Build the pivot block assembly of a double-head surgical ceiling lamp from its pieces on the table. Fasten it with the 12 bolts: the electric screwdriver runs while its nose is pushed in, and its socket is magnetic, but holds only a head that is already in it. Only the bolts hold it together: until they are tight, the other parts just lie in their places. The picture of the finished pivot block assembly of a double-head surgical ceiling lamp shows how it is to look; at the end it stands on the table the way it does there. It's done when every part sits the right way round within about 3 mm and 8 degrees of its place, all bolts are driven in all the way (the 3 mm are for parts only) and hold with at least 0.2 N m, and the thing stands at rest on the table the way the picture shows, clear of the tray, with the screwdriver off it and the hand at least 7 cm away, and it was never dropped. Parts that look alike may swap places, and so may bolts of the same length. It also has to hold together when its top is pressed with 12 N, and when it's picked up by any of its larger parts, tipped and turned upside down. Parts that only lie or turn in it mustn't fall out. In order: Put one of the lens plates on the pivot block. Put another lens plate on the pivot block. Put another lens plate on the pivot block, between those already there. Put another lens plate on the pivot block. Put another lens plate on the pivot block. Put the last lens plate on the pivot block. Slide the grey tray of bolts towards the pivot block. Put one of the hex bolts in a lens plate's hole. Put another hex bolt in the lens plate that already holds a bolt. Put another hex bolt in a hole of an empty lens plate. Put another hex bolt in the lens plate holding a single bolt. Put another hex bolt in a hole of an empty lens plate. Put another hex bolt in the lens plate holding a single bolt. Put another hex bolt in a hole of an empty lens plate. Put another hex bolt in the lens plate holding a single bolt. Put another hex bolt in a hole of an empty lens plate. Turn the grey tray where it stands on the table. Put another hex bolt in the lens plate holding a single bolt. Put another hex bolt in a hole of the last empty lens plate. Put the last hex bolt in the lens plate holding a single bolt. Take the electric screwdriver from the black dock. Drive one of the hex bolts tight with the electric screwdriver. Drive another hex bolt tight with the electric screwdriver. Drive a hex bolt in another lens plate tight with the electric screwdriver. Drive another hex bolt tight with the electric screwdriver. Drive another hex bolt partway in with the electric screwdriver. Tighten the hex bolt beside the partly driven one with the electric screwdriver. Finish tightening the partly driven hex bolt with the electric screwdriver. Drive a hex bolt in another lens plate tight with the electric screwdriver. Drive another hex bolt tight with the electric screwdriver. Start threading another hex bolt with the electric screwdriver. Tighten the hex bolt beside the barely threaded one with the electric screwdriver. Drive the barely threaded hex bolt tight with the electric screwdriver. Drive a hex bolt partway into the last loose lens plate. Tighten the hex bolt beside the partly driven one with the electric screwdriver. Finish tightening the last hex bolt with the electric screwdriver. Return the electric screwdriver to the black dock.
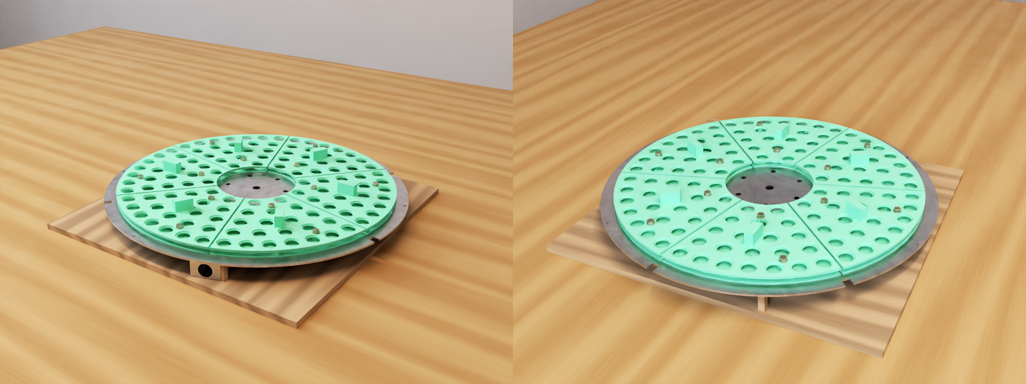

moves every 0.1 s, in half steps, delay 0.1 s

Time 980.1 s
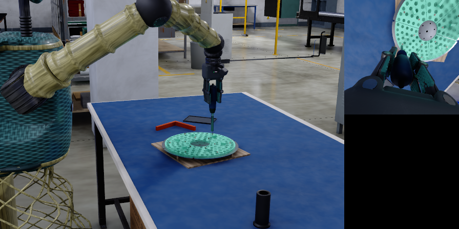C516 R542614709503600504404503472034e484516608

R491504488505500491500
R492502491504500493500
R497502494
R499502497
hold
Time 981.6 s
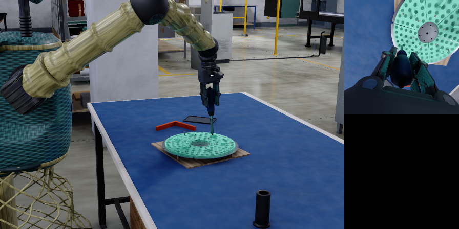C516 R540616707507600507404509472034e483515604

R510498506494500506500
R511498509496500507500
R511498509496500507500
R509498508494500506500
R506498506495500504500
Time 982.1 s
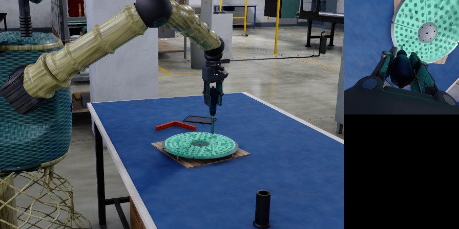C516 R543616708500600502404501472034e485518610

hold
hold
R500498500
hold
hold
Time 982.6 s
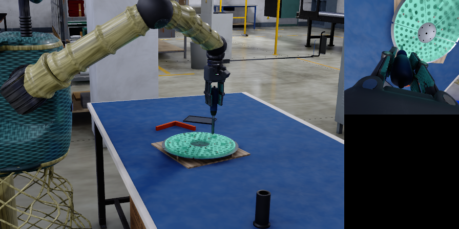C516 R543616709499600501404499472034e486518611

hold
hold
hold
hold
hold
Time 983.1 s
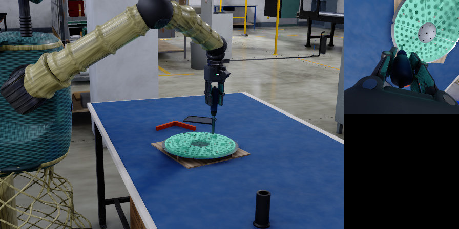C516 R543616709499600501404500472034e485518611

hold
hold
hold
hold
hold
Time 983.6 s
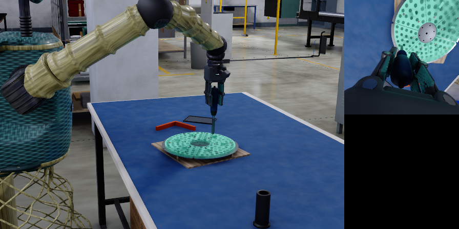C516 R543616709499600501404499472034e485518611

hold
R500498500
R500500500
R499500502
hold
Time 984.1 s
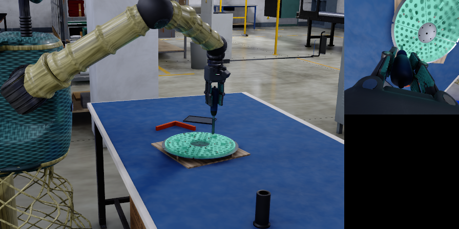C516 R544616709499600501404499472034e486518611

R499500502
R501500503
hold
R499502502
R498504499503500499500
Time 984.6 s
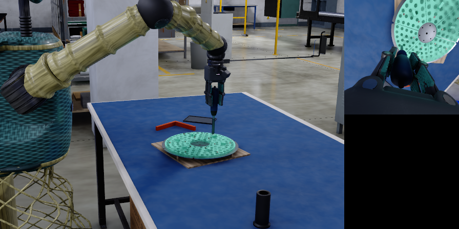C516 R544616709499600500404499472034e486518612

R498506499
R500506500
hold
hold
hold
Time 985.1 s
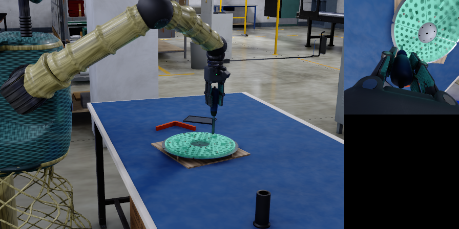C516 R543616709499600501404499472034e486518611

hold
hold
hold
hold
R499506502
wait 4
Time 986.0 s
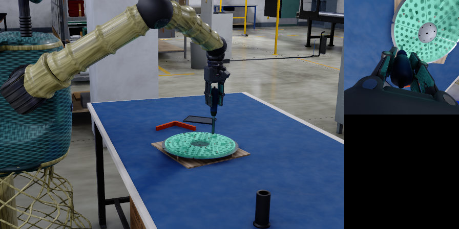C516 R543616709499600501404500472034e486518611

R500506500
hold
hold
hold
R499506502
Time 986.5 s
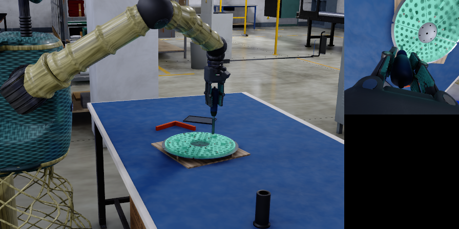C516 R543616709499600501404500472034e486518611

hold
hold
hold
hold
hold
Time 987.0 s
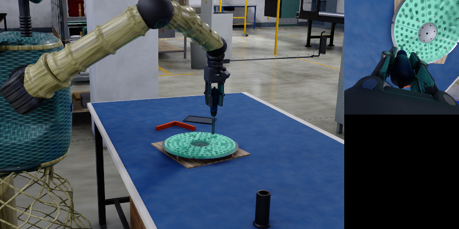C516 R543616709499600501404500472034e486518611

hold
hold
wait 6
R500504500
R503502499
R503500499
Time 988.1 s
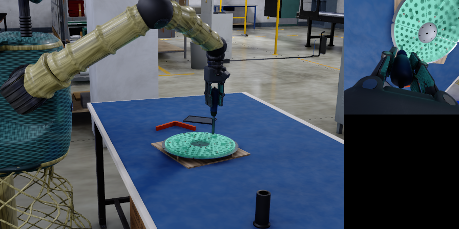C516 R544616709499600501404499472034e486518611

R500498500
R499498502e501504494
R499496502
hold
R501494498
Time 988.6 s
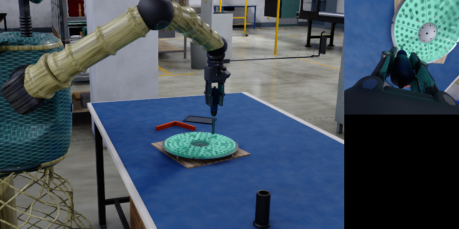C516 R544616709499600501404499472034e486519610

hold
R500492500
R502492501
R500492500
hold
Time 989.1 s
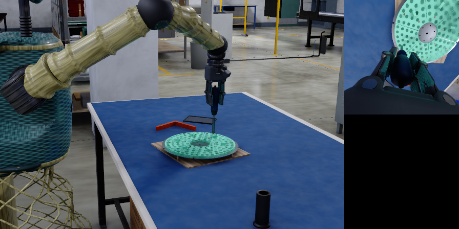C516 R544615709499600502404500472034e486519610

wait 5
R499496502
hold
R499494502
R500492500
R498488499
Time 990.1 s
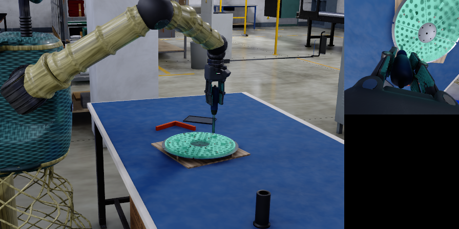C516 R544614709499600502404500472034e486518610

R495486493
R492484486
R488482477
R485480470
R481486468
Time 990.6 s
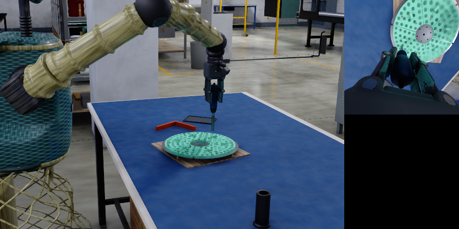C516 R542611705499600502404500472034e483515605

R481492468
R483498469
R485500473e494500471
R490506481
R496510491
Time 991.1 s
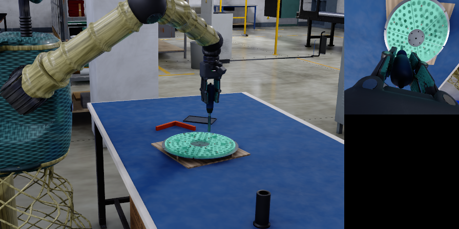C516 R538610697499600502404500472034e480514597

R498510496
R498508499
R500504500
R500502500
hold
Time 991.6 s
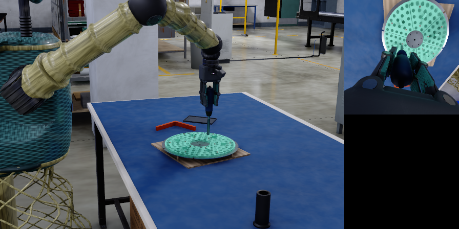C516 R537613696499600502404500472034e481515597

hold
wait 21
R497498501
R496500500498500496500
R494500499498500492500
R489500498496500491500
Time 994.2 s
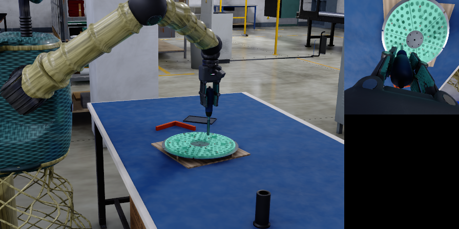C516 R537613696501600501404501472034e480513598

R488502497496500491500
R489502498496500491500
R492504498496500491500
R495504497
R497502501
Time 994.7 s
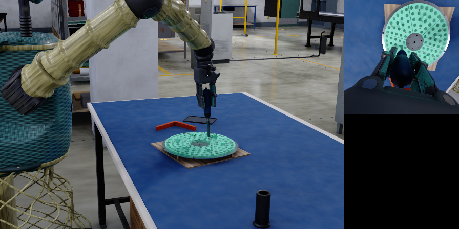C516 R535615695509600497404508472034e477509599

hold
R497500501
R497500501
R497500501
hold
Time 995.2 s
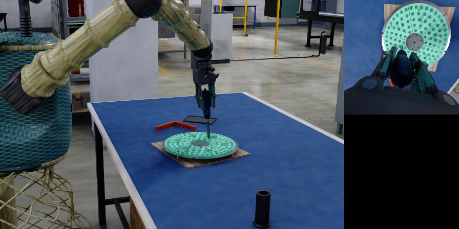C516 R534615695509600497404508472034e477509600

R496500502
hold
hold
R502496501501500503500
R505496499502500504500
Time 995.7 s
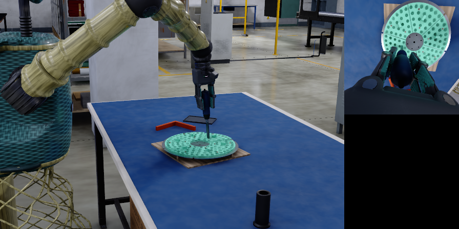C516 R534616695509600497404508472034e478509600

R508496498503500506500
R511496497505500507500
R512496495504500509500
R512496495503500506500
R509496496504500505500
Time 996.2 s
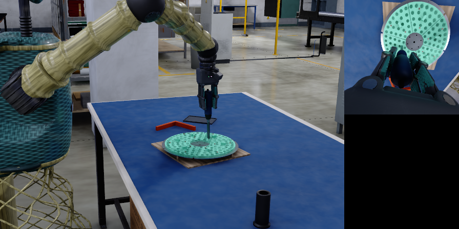C516 R537616694502600500404502472034e480513597

R508498498502500504500
R505500499501500503500e508512493
hold
hold
hold
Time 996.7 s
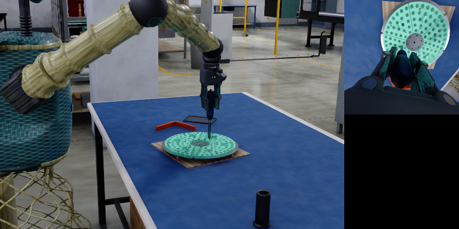C516 R538616694499600501404500472034e481516596

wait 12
R500500500
hold
R498500499
hold
hold
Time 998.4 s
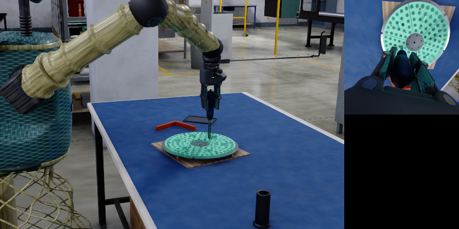C516 R538616694500600501404500472034e481516596

R498500499
hold
R498502499
R499506502
hold
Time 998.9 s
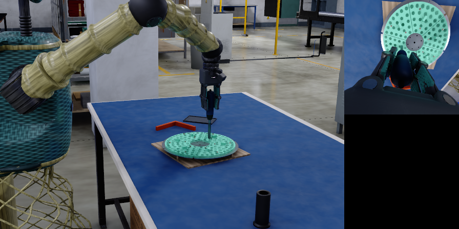C516 R538616694500600502404501472034e481516595

R501506503
hold
R500506500
hold
hold
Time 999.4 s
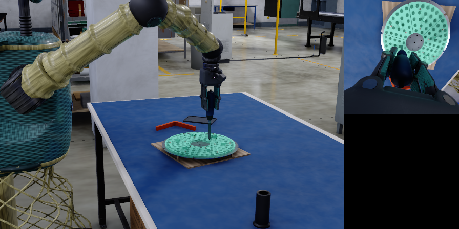C516 R538616694500600501404500472034e481516596

hold
R500506500
hold
hold
R499506502
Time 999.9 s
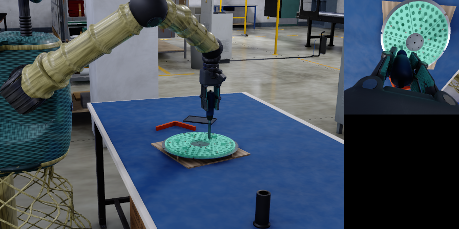C516 R538616694500600501404500472034e482516596

hold
hold
R500506500
hold
hold
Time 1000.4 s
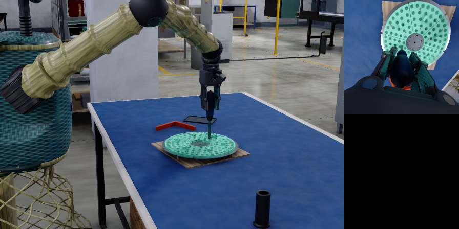C516 R538617694500600501404500472034e482516596

hold
hold
R500506500
hold
hold
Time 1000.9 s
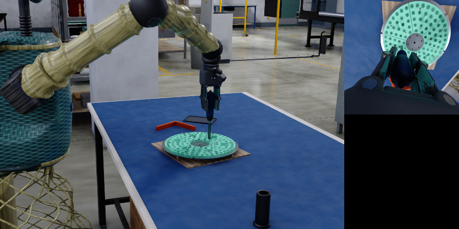C516 R538617694500600501404500472034e482516596

hold
hold
hold
R500506500
hold
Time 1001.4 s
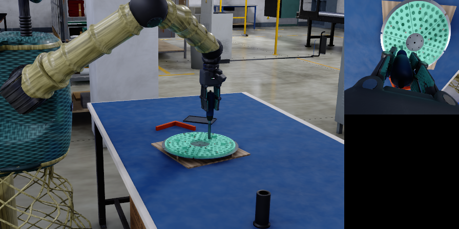C516 R538617694500600501404500472034e482516596

hold
R500506500
hold
hold
hold
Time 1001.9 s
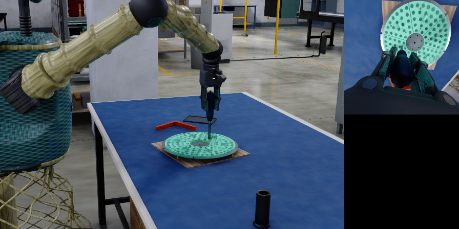C516 R538617694500600501404500472034e482516596

R500506500
hold
hold
hold
hold
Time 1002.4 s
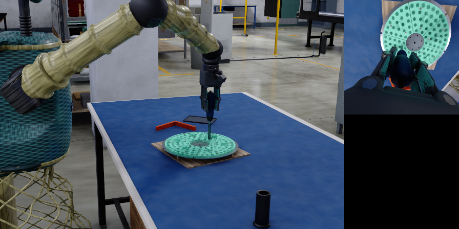C516 R538617694500600501404500472034e482516596

R500506500
hold
R499506502
hold
hold
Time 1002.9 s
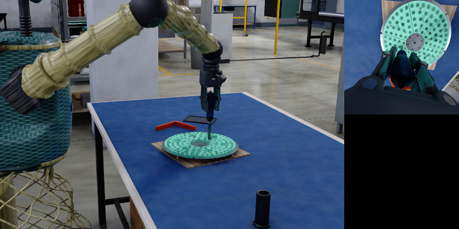C516 R538617694500600501404500472034e482516596

R500506500
hold
R500506500
hold
hold
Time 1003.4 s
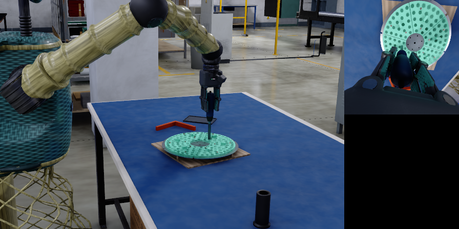C516 R538618694500600501404500471034e482516596

hold
hold
hold
hold
hold
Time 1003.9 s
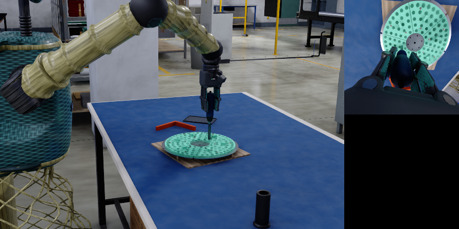C516 R538618694500600501404500472034e482516596

hold
hold
R500502500
R500500500
R500498500
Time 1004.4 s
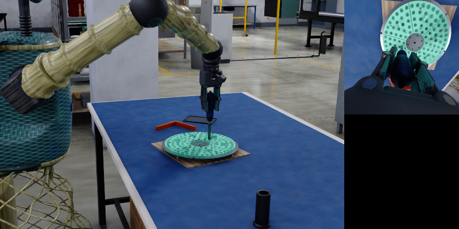C516 R538617694500600501404500472034e482516596

R500498500
R499498502
R499496502
R498496499
R499494497
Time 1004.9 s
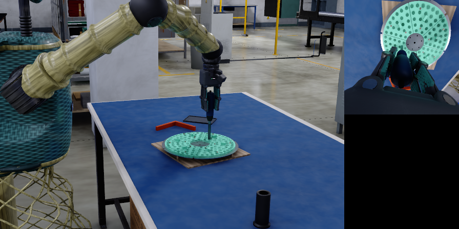C516 R538617694500600501404500472034e481516596

R500494500
R501492503
R499490502
hold
R498494499
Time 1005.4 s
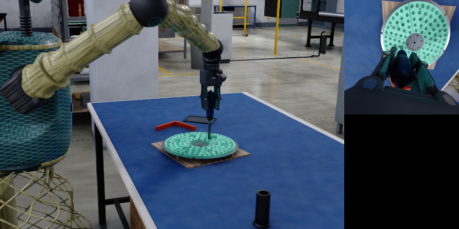C516 R538616694500600501404500472034e481515596

hold
hold
hold
hold
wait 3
R500494500
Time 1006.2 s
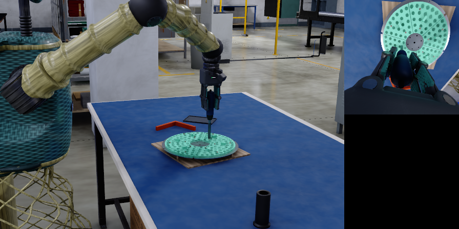C516 R538616694500600501404500472034e481515596

R500492500
R499488502
R500486504
R503484511
R505482519
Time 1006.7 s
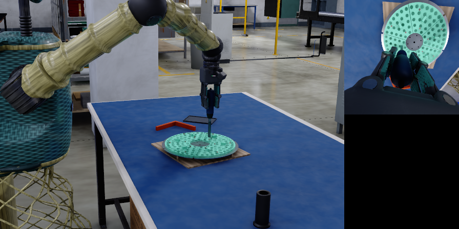C516 R538614694500600501404500472034e481514597

R508482530
R512484539e510506531
R514490543
R514496540
R511500537
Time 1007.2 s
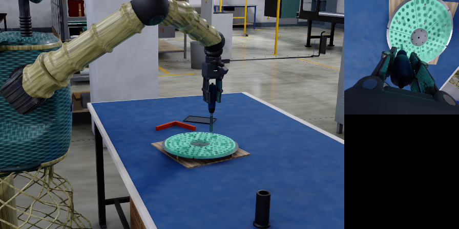C516 R541610703499600501404500472034e483515606

R510506531
R507510520
R504512509
R499508502
R497506501
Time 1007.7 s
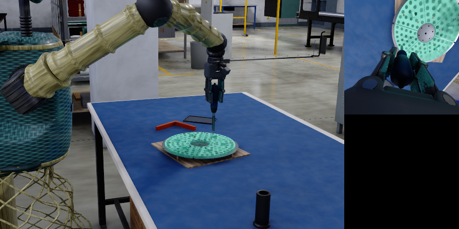C516 R543613709500600501404500472034e485517610

R500504500
R500502500
hold
hold
hold
hold
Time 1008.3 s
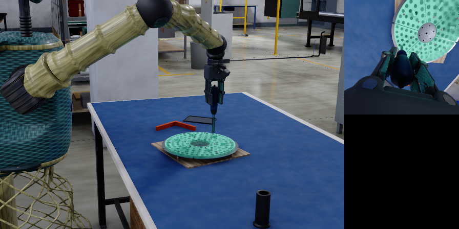C516 R543614709500600501404500472034e485517610

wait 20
R499500502
R497506501
R497508501
R498510499
R498512499
R500512500
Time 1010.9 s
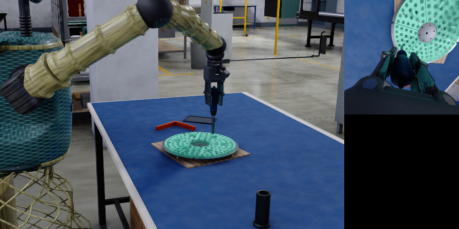C516 R543616709500600501404500472034e485518611

R500510500
hold
R498508499
hold
R502508501
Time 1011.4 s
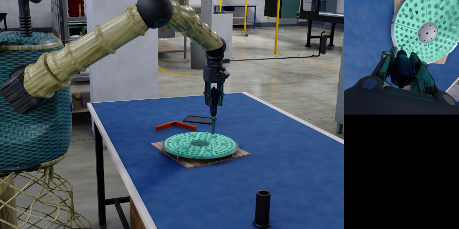C516 R543617709500600501404500472034e485518611

R501506503
Re505510499
R499508502
R499508502
R497506501
